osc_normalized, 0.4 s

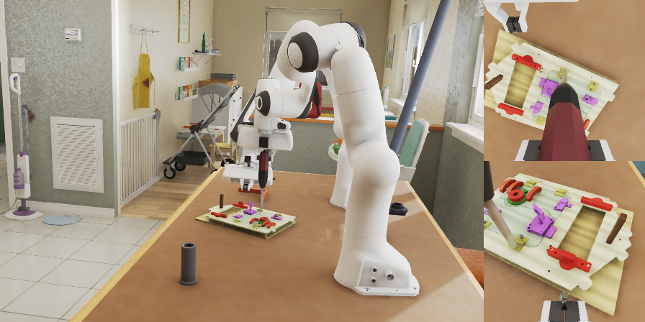R 470 -184 80, 0 84 -54, 100 2 2, 2. L 392 -89 228, 0 0 -100, -100 0 0, 34. Camera 208 1623 590, 15 -96 -22, -99 -16 4

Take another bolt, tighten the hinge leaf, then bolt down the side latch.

[0.002, 0.183, -0.101, 0.043, 0.021, -0.017, 1.00, -0.005, 0.003, -0.004, 0.000, 0.000, 0.000, 1.00]
